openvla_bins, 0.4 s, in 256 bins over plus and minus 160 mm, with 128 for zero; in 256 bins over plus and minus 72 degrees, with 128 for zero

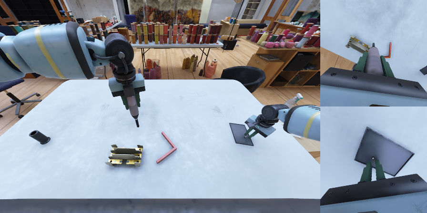R 531 171 641, 0 70 71, -49 -62 61, 12. L -112 -7 438, 0 71 71, 95 -23 23, 36. Base. Head 0 45. Camera 602, 0 -71 -71

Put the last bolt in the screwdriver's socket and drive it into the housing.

128 130 131 128 127 127 28 128 128 128 128 128 128 1 128 128 128 128 128
